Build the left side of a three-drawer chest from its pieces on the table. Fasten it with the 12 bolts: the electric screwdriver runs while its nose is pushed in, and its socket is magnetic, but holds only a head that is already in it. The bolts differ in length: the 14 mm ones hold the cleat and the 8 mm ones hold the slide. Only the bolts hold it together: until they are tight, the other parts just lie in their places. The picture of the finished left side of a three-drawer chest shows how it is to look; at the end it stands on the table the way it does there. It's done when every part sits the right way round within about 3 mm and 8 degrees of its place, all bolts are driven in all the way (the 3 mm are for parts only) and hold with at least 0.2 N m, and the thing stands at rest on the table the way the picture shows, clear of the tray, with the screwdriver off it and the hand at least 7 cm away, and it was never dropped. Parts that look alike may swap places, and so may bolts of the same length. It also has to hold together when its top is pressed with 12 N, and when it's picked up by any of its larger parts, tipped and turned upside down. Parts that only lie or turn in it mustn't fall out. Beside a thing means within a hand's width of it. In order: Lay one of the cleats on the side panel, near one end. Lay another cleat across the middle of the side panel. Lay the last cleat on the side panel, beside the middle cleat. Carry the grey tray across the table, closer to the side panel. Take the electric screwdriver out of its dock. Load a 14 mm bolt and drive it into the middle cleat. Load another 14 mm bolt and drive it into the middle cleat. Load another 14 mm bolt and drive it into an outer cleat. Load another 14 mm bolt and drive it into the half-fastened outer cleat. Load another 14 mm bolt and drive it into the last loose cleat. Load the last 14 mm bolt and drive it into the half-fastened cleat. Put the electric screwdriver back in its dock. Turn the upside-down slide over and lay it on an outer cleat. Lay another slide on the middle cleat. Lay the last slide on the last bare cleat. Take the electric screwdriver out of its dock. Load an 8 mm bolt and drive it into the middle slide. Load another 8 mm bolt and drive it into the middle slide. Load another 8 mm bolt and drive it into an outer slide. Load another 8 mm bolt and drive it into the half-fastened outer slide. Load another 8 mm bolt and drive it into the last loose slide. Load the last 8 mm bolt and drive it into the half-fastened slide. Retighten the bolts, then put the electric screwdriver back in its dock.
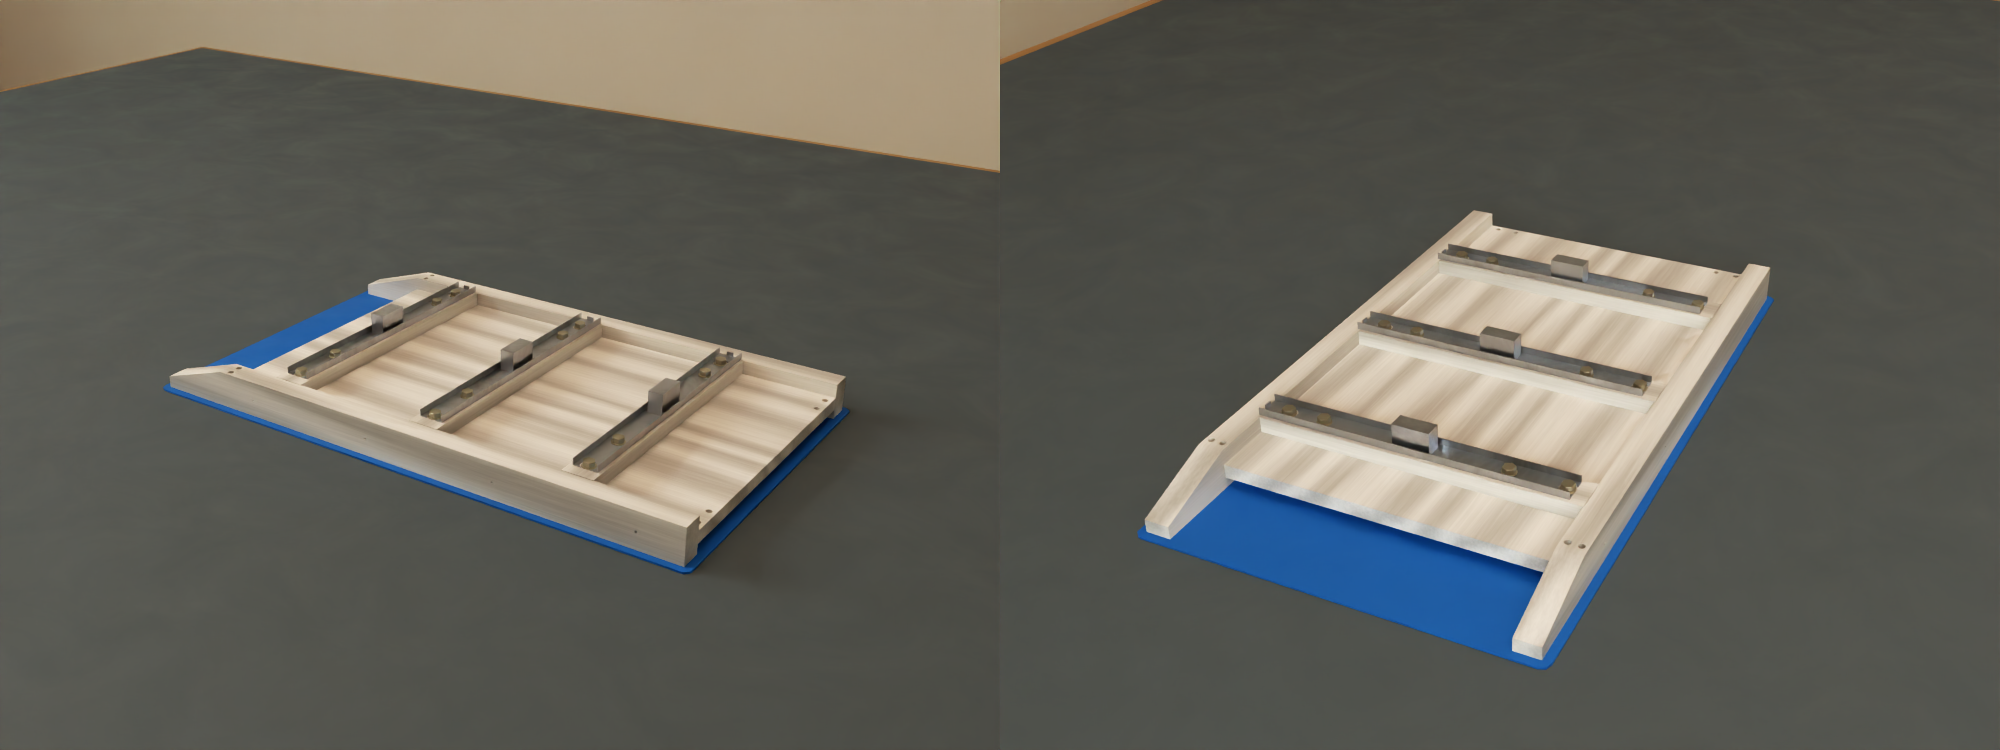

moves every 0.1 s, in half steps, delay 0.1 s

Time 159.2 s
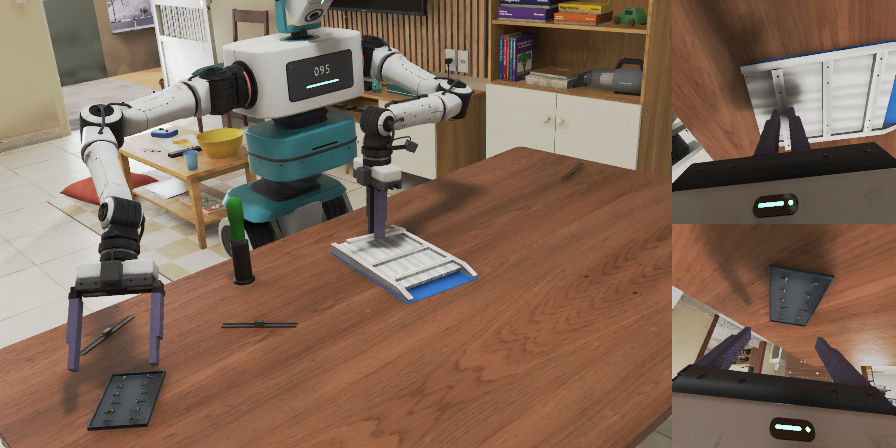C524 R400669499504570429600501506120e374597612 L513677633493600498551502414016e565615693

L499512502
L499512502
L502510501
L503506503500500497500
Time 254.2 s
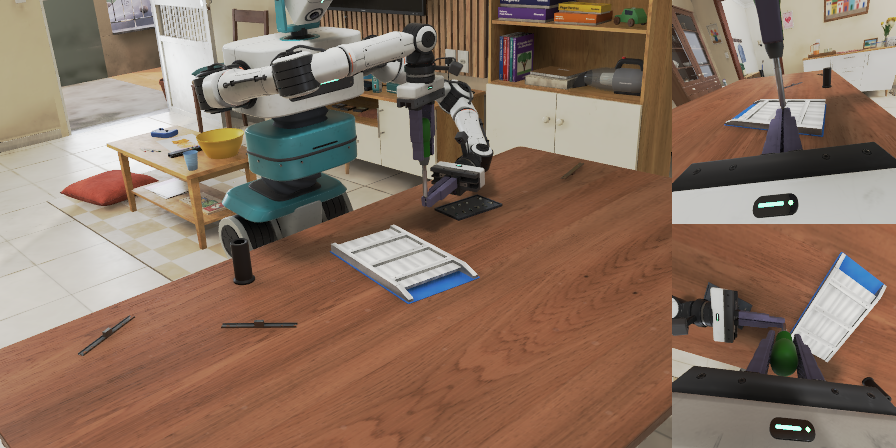C524 R544637650499600498442498419034e476578616 L543665652441512420420500559002e578634775

hold
R500506500
R499510502
R500514500
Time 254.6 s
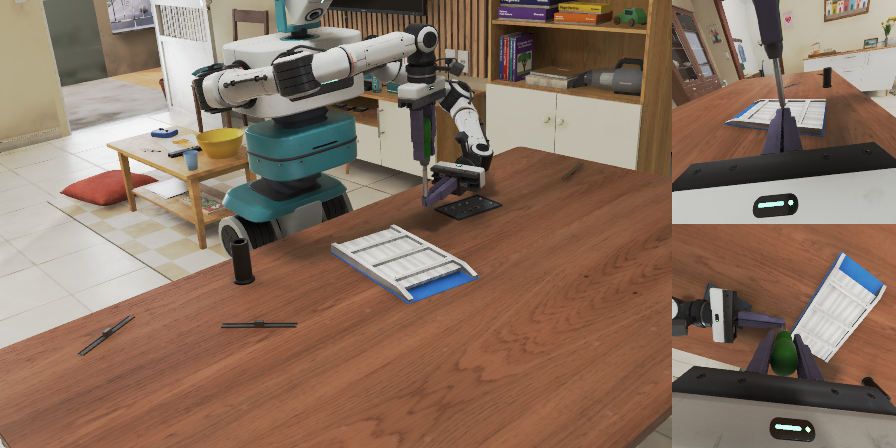C524 R544637650499600498441498419034e477578616 L543665652441512420419500559002e578634775

R500514500
hold
hold
hold
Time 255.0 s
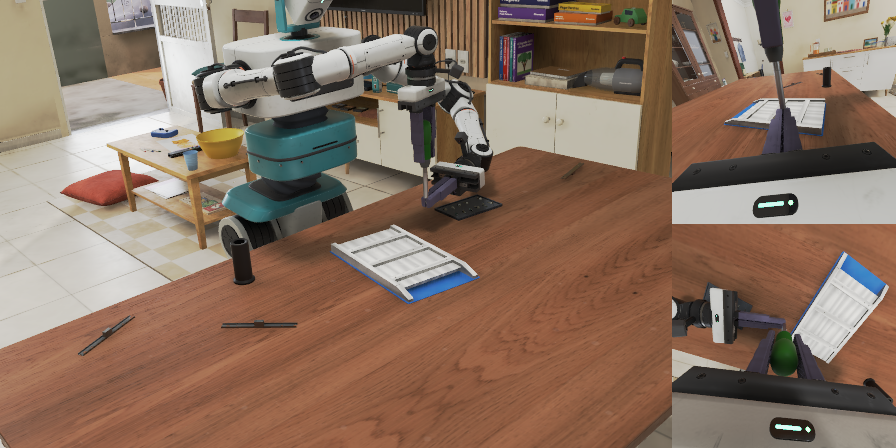C524 R544638651499600499442499419034e477579616 L543665652441512420420500559001e578634775

R498500499
R498494499
R500496500
R500500500 L500498500
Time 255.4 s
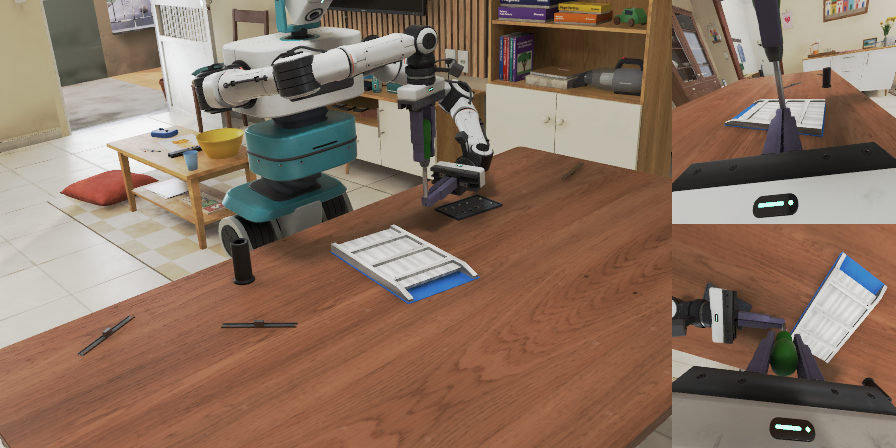C524 R544638651499600498442498419034e477578616 L543665652441512420420500560001e578634775

hold
hold
hold
hold
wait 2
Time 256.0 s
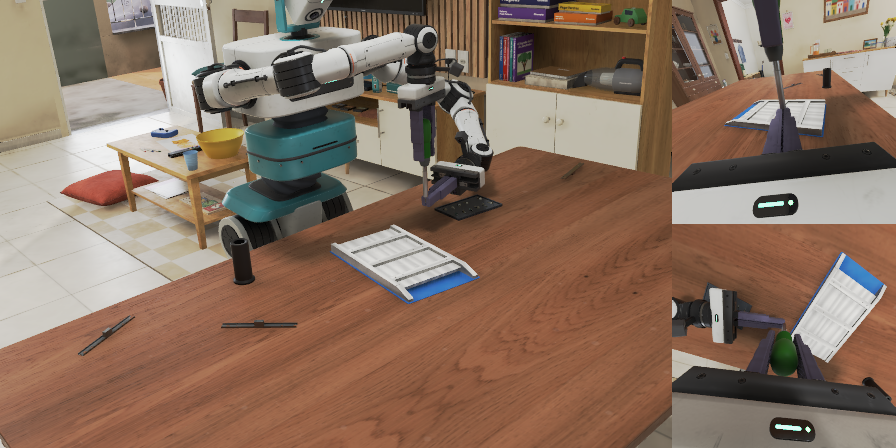C524 R544637651499600498441498419034e477578616 L543665652441512420420500559001e578634775

hold
hold
hold
L500500500500500500514
L500500500500500500510
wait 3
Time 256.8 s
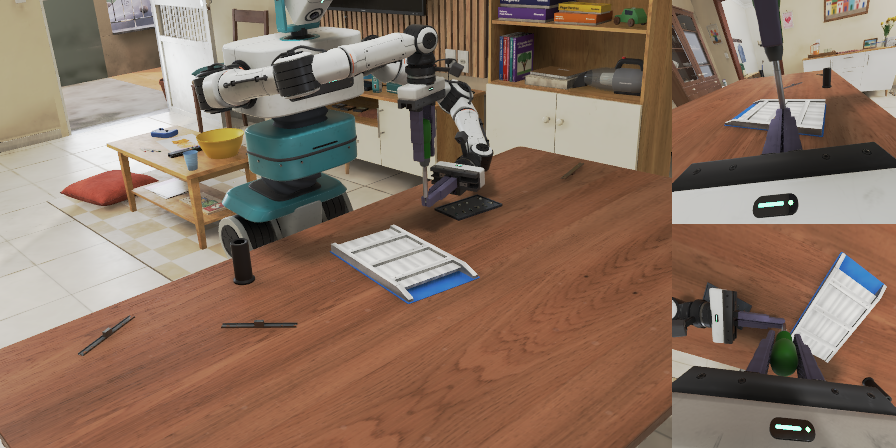C524 R544638651499600498441498419034e477578616 L543665652441512420420500559011e578634775

hold
R500494500
R500486500
R500478500
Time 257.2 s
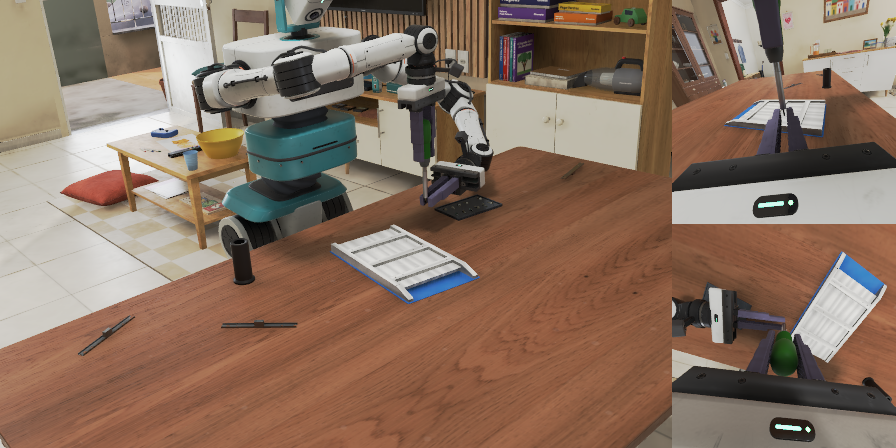C524 R544638651499600498441498419034e477578616 L543665652441511420420500559011e578634775

R500476500
R500478500
R500486500
hold
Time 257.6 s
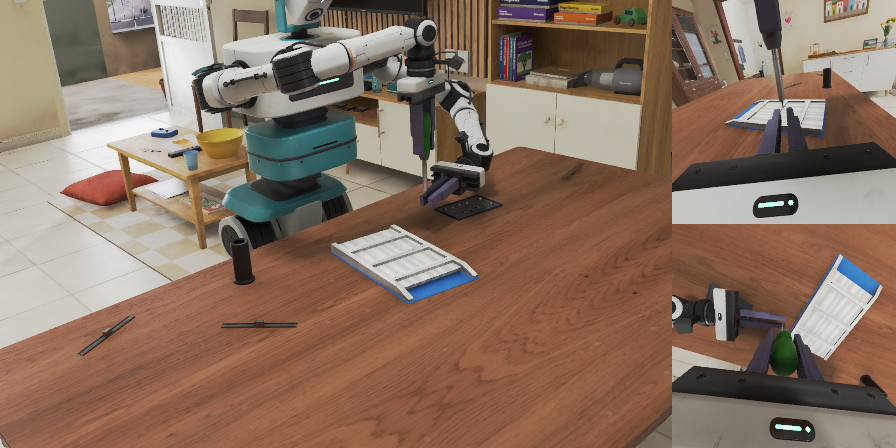C524 R544633650499600498441498419034e477576617 L543665652441511420420500559011e578634775

hold
R500498500
hold
hold
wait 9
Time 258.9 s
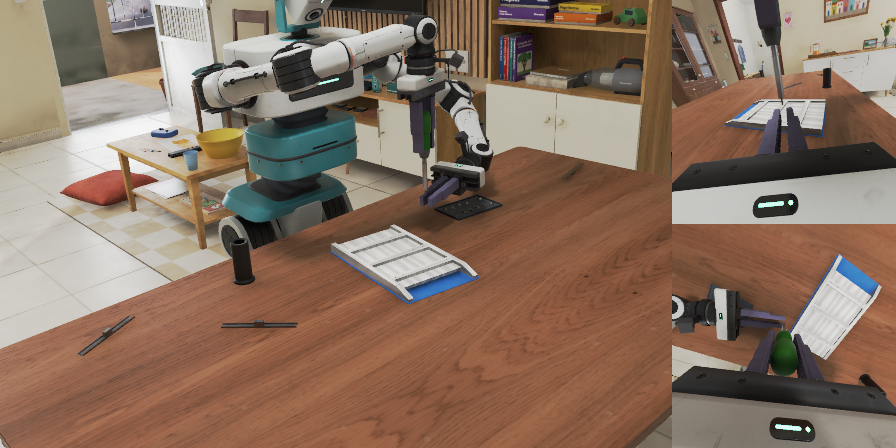C524 R544633650499600498441498419034e477576617 L543665652441512420420500559011e578634775

hold
hold
hold
hold
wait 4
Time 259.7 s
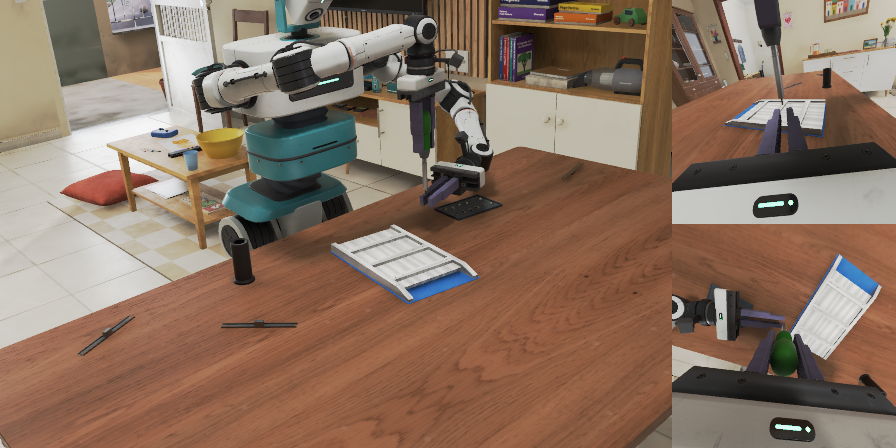C524 R544633650499600498441498419034e477576617 L543665652441512420420500559011e578634775

hold
hold
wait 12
R498498499 L502498501
R494500492 L508498509
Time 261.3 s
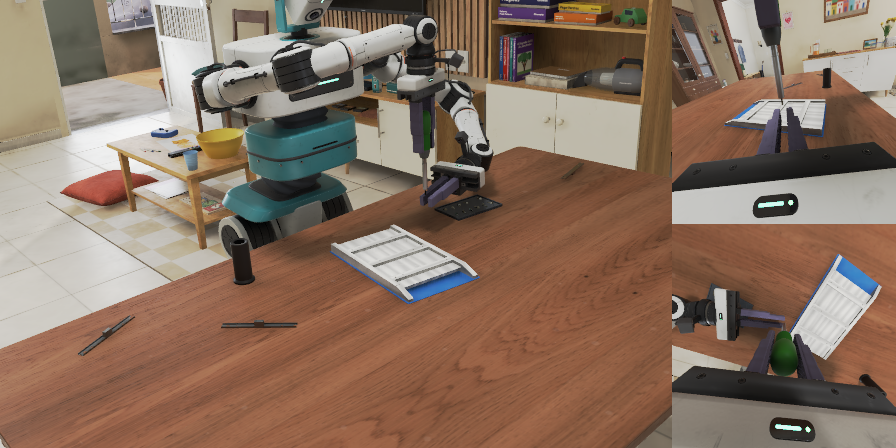C524 R544633650499600498441498419034e477576617 L543665652441512420420500559011e578634775

R486502483 L509498508501500498503e498500509
R474506466e469500475 L492500481508500494500e499510489
R464510449 L471502450513500490497
R453514435 L456504430515500489500
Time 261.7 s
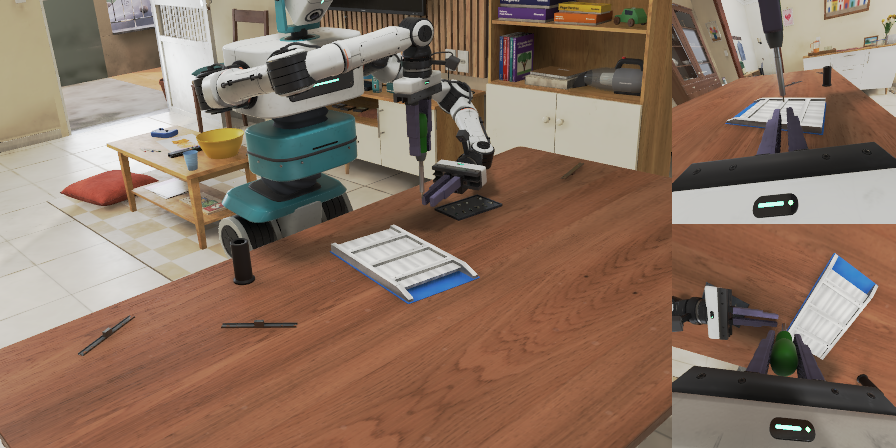C524 R541634646499600498441498419034e473576614 L544665651441515421420500560014e578634775

R444518430 L447508423516500487493
R442518426 L447508417517500486500
R442518423 L448506415518500484495
R443520422 L449508417520498485500
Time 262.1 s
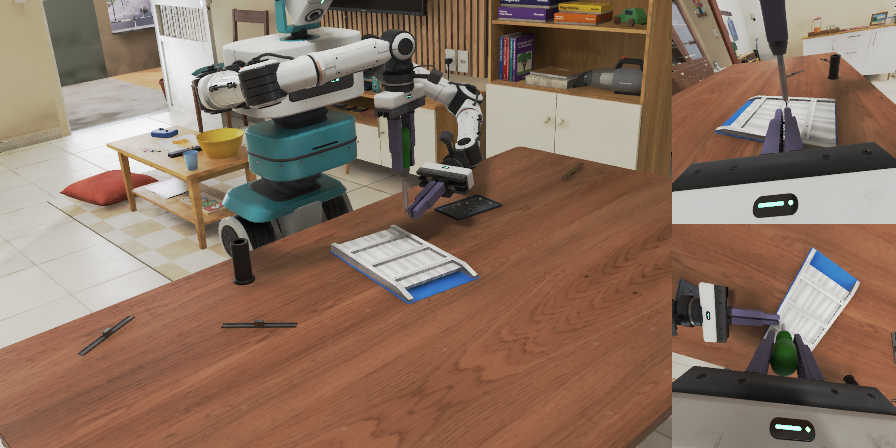C524 R531637633500600498441498419034e459579604 L534666637443527423420501560004e583633758

R443520422500500503500 L450508422519498487500
R444516423 L458512434515500489500e508430387
R448516431 L468518448510500490500
R461524450e451510488 L477530465
